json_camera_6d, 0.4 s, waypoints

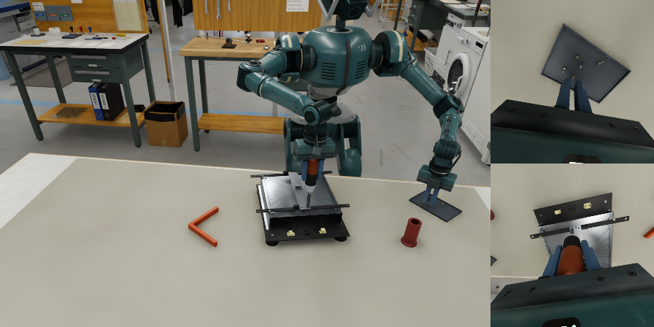R 202 38 1080, 2 84 54, -99 7 -9, 34. L 657 130 1259, 2 85 53, 78 32 -54, 10. Base. Camera 822, -2 -85 -53
{"right": {"position": [0.202, 0.038, 1.080], "rotation": [0.113, 0.533, -0.838, -0.993, 0.074, -0.087], "gripper": 0.034}, "left": {"position": [0.657, 0.130, 1.259], "rotation": [0.626, -0.423, 0.655, 0.779, 0.323, -0.537], "gripper": 0.010}, "base": [0.000, 0.000, 0.000]}

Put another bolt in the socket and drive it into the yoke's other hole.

{"right": {"position": [0.201, 0.038, 1.080], "rotation": [0.112, 0.532, -0.839, -0.994, 0.072, -0.087], "gripper": 0.000}, "left": {"position": [0.657, 0.133, 1.260], "rotation": [0.626, -0.424, 0.654, 0.779, 0.324, -0.536], "gripper": 0.009}, "base": [0.000, 0.000, 0.000]}
